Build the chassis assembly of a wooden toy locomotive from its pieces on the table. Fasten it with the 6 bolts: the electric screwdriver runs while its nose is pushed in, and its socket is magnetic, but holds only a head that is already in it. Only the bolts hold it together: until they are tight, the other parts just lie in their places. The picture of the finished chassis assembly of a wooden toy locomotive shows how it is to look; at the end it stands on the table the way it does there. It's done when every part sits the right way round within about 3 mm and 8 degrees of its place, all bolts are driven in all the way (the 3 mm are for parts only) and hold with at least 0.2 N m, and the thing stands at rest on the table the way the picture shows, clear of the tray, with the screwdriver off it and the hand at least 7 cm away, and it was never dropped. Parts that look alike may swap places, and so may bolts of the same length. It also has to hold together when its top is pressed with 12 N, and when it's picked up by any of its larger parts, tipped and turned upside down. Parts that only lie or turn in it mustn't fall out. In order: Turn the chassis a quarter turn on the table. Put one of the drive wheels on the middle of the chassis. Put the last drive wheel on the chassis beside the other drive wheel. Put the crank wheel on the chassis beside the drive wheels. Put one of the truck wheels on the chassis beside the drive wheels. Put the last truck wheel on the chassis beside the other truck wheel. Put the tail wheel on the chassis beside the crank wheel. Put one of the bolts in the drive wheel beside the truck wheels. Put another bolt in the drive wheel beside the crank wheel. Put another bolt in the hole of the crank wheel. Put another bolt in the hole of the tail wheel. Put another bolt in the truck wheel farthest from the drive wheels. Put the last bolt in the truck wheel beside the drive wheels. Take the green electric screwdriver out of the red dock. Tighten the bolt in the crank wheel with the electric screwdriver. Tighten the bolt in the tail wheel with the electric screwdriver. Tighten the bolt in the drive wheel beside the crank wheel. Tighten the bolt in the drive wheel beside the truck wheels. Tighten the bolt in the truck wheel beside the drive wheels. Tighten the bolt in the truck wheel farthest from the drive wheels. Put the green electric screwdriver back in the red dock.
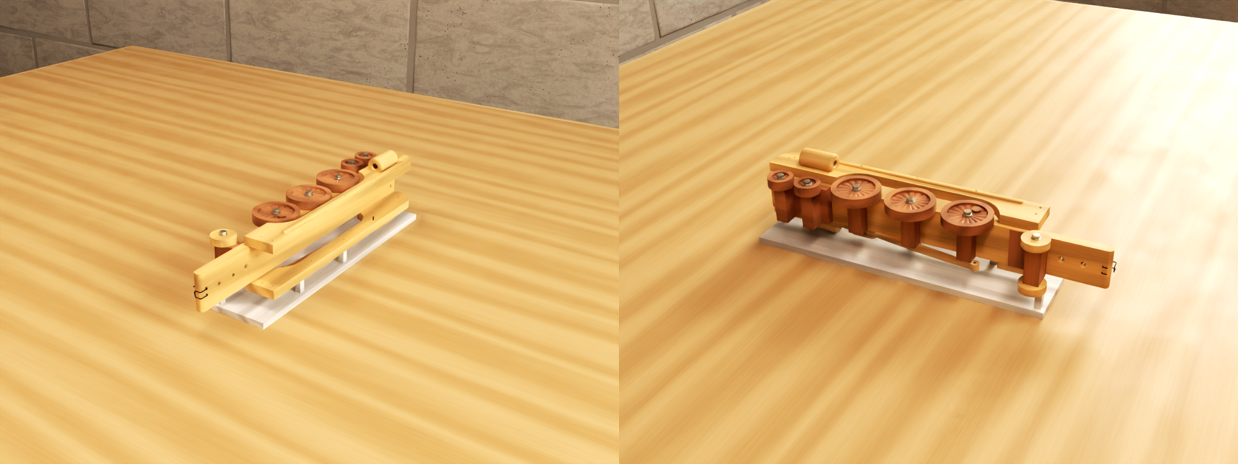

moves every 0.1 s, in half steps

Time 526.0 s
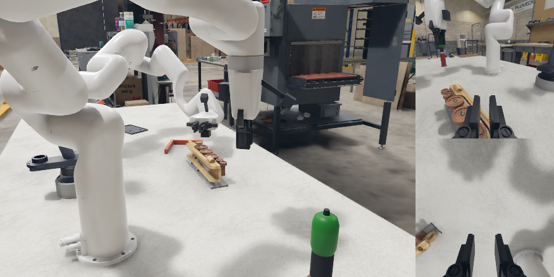C517 R522561435501600500473500404026e435481374 L492581537476494403403501524012e426515619

L437462568480492490500
L429468572480494490500
L429476579486494489500
L430484578490494490505
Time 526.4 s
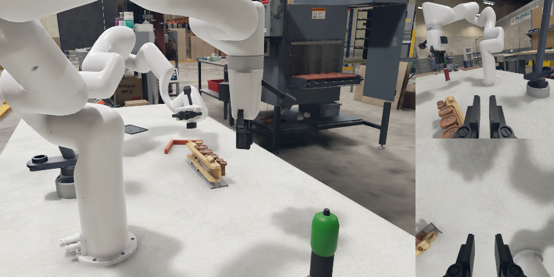C517 R522561435501600500473500404026e435481374 L477572553481482403402512517012e412511624

L432490579496494489500
L427496578498496489500
L431496576503498490500
L429500579507498490500
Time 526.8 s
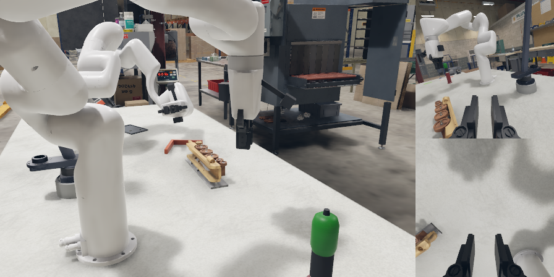C517 R522561435501600500473500404026e435481374 L462571569484482403403519512017e399507625

L429500582514498488500
L428502581517500488500
L429502579521500488500
L429504582527500487500
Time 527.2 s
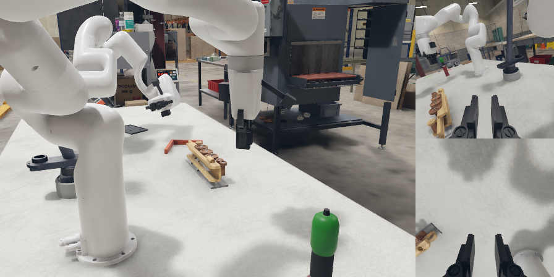C517 R522561435501600500473500404026e435481374 L447571586486495401404526513017e389500621

L432504582532502487500
L434506583537504487500
L437510585541504488500
L438514584546504489500e465468459
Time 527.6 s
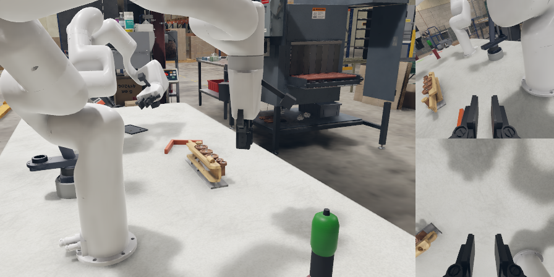C517 R522561435501600500473500404026e435481374 L433572603485521403407531521017e383491613

L436520590553506489500e447476461
L436528590556506489500e441480459
L442534584560508490500e445478449
L445544581563508489500e446478442
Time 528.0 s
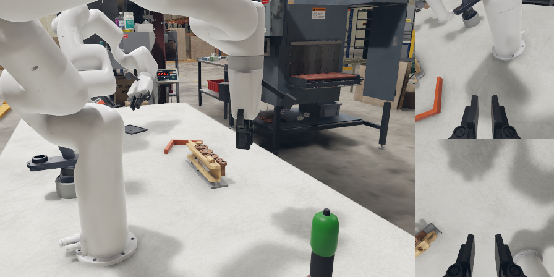C517 R522561435501600500473500404026e435481374 L420578621486557419410527535017e371486604

L451554573567508490500e443480435
L456562567568508493500e435490437
L464568558566508494500e426504445
L473566550562508494500e429514455
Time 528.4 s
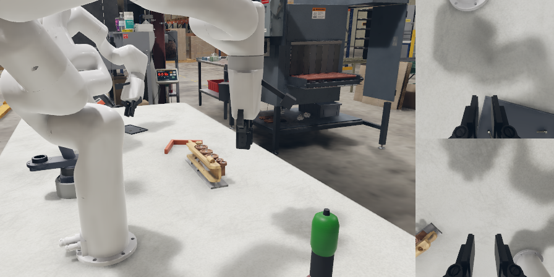C517 R522561435501600500473500404026e435481374 L411589634486585450414514548017e358485593

L483556537549506494500
L489544524538506496500
L496530512522504497500
L499518502
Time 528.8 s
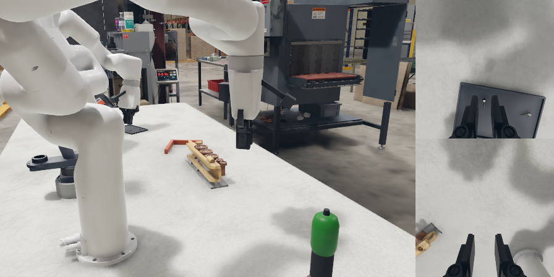C517 R522561435501600500473500404026e435481374 L407600641487597480416500555017e352485587

L503508500504500498500
L503502500503500500500
hold
hold
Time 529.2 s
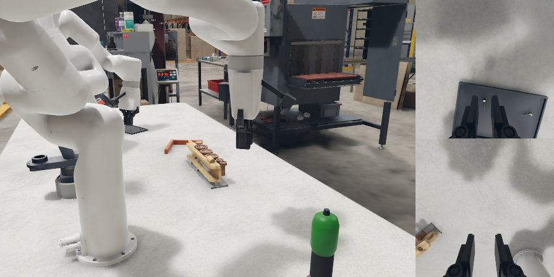C517 R522561435501600500473500404026e435481374 L408601641488598482416500555017e352485587

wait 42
L500502500500500500495
L500506500
L498514499500498500500
L500520497500496500500
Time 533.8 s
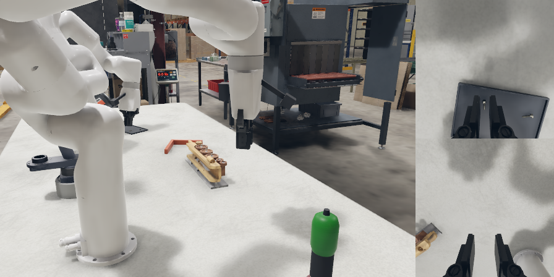C517 R522561435501600500473500404026e435481374 L407602641488598482416500554011e352485588

L500524497
L500522500500498500500
L500518500
L500512500
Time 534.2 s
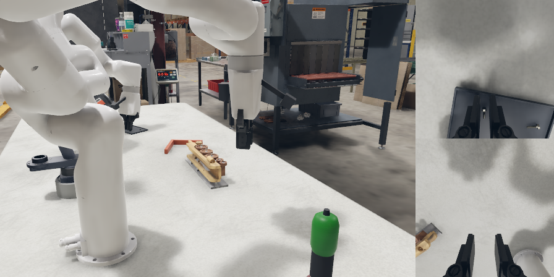C517 R522561435501600500473500404026e435481374 L407607641488597481415500553012e353486591

L500506500
hold
L500500500500500500500
L500500500
hold
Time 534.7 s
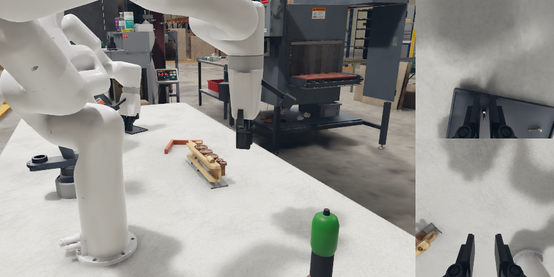C517 R522561435501600500473500404026e435481374 L407608641488597481415500552012e353486591

Le486510505
hold
hold
L500500500
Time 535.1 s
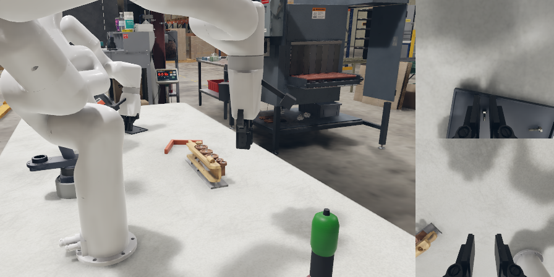C517 R522561435501600500473500404026e435481374 L407608641488597481415500552012e351488592

L500502500
L500504500
hold
L500502500
L500502500
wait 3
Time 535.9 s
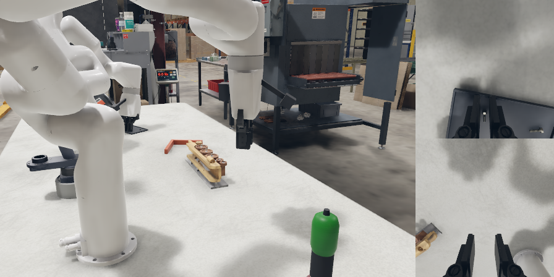C517 R522561435501600500473500404026e435481374 L407608641488597481415500552012e351488592

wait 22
L500502500500500500494
hold
hold
L498500499
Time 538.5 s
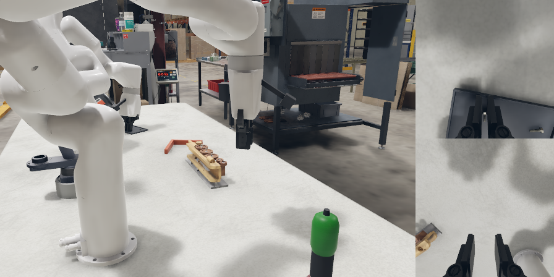C517 R522561435501600500473500404026e435481374 L407608641488597481415500552007e351488592

hold
hold
hold
L500502500
hold
hold
hold
hold
hold
L500500500
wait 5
Le507496500
hold
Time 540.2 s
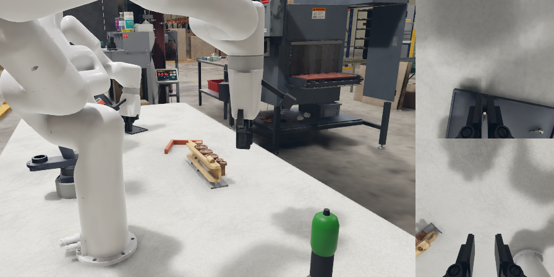C517 R522561435501600500473500404026e435481374 L407608641488597481415500553006e352488592

hold
hold
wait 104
L500496500
L500490500
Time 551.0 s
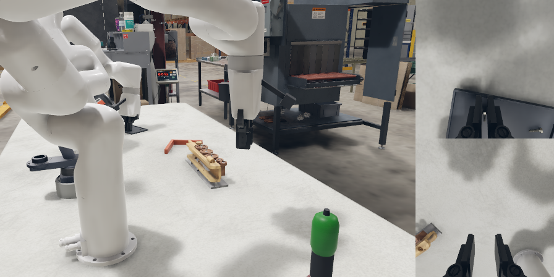C517 R522561435501600500473500404026e435481374 L407608641488597481415500552006e352487592

L501478498499500502500
L504462498496498502500
L509440492493494502500
L513424482489492504500
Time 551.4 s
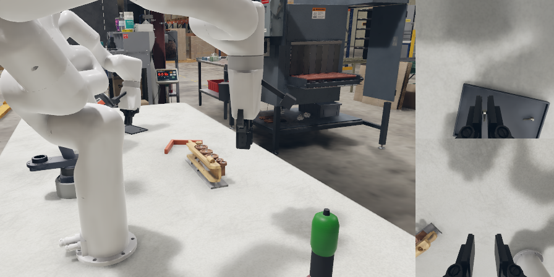C517 R522561435501600500473500404026e435481374 L408598639487597478413500550006e352486588

L520410473485490506500
L526404465481486508500e484508495
L535406453478486509500
L541414445477486508500
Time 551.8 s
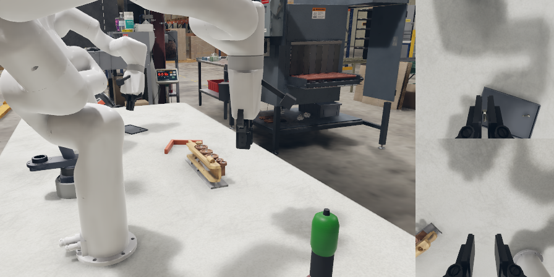C517 R522561435501600500473500404026e435481374 L413582633485593467410501543006e349486585

L552426437475486507500
L556440427474484508500e529488511
L562452419474486508500
L566462414472486507500e534486515
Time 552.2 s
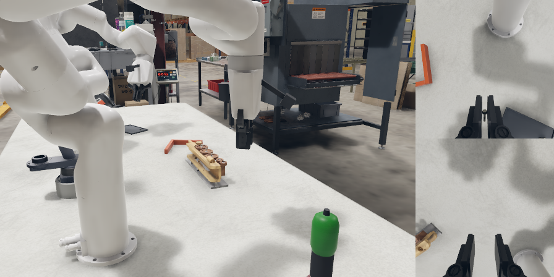C517 R522561435501600500473500404026e435481374 L426567616485585449405503532006e353484586

L568474411472486507500
L573484412472486507500e541488518
L573492412471484506500
L574496413469484505500e547490520
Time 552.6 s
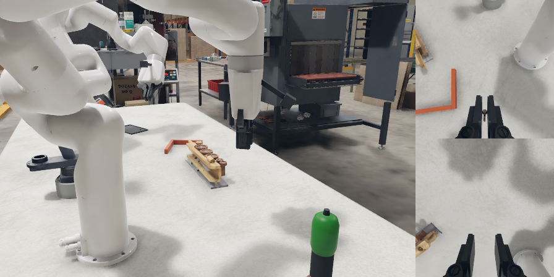C517 R522561435501600500473500404026e435481374 L439564600487574434403503523006e362482590

L574498420470486503500
L578498418470486503500e554494525
L581500418468484503500
L582502414468486503500
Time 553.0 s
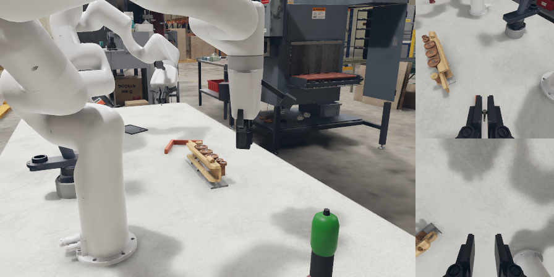C517 R522561435501600500473500404026e435481374 L457564580492556417401503512006e373481595

L580506420468486503500
L581510418466486502500
L579516427464486501500
L578524428464486501500
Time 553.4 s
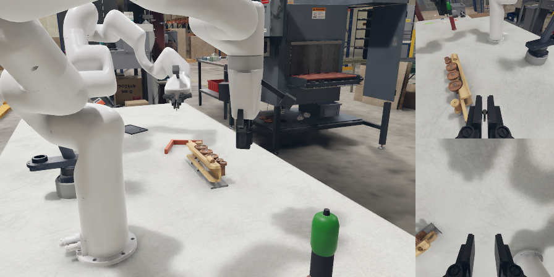C517 R522561435501600500473500404026e435481374 L474566564498534406400503503006e383487608

L580536430464486501500
L578548436463486503500
L565560446466488502500
L552570454469490502500
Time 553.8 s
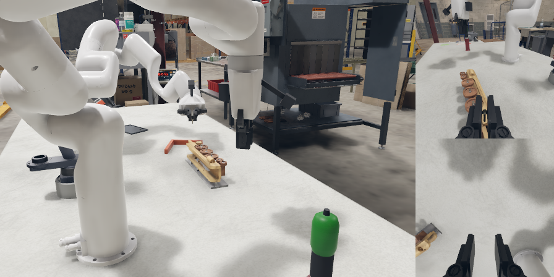C517 R522561435501600500473500404026e435481374 L487574553505512401400501495006e397505625

L537564467477492501500
L522554481487494500500
L512540491493496500500
L504526495
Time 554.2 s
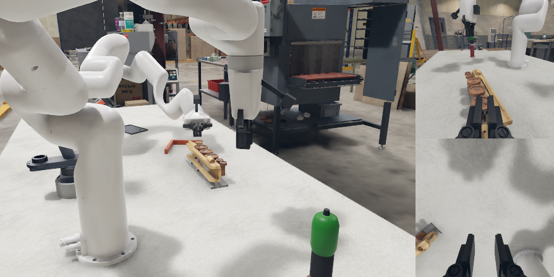C517 R522561435501600500473500404026e435481374 L492585548508499400400500492006e406520631

L501512498
hold
L500502500
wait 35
L498502499
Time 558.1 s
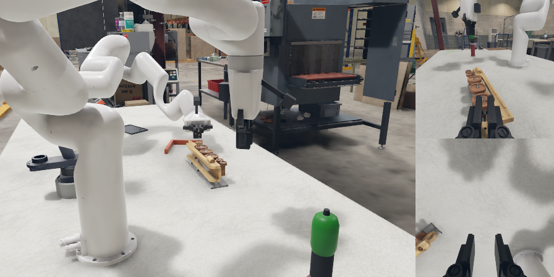C517 R522561435501600500473500404026e435481374 L492586548509499400400500491006e406521631

L498506499
L498510499502500501500
L500510500503500500500
L500510500
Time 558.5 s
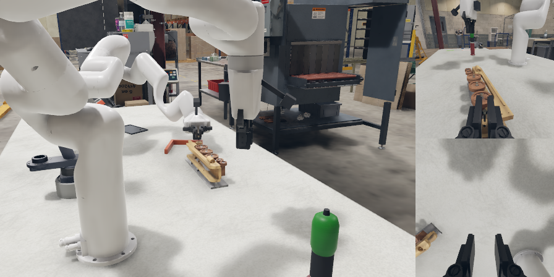C517 R522561435501600500473500404026e435481374 L492588548508500400400500492006e406522631

L500510500
hold
L500502500
hold
hold
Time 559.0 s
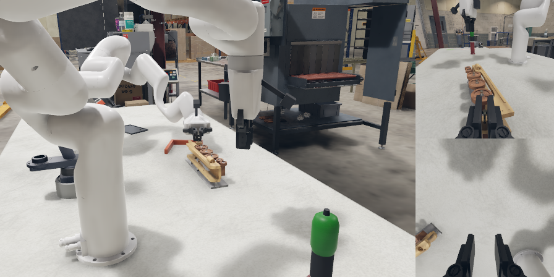C517 R522561435501600500473500404026e435481374 L492589548509500400400500491006e407522631

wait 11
L500502500
hold
L500504500
L500504500
